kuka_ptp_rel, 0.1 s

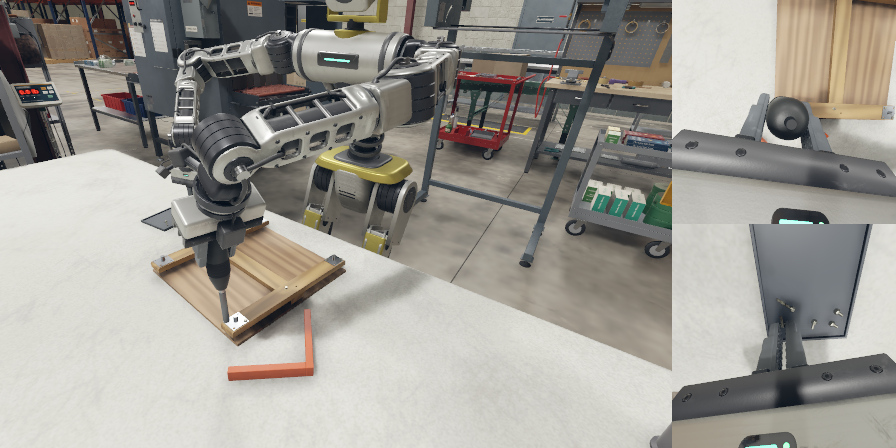R joints 64 72 -101 112 66 -61 32, 329 -328 15, 0 0 -100, 27 -96 0, 6. L joints 86 17 -98 38 121 -80 -88, 589 118 173, -11 -42 -90, -97 26 0, 36. Torso joints 429. Base. Camera 857 522 481, -73 -49 -48, -58 82 4

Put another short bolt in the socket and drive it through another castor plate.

R: GRIP(6.0)
L: GRIP(25.8)
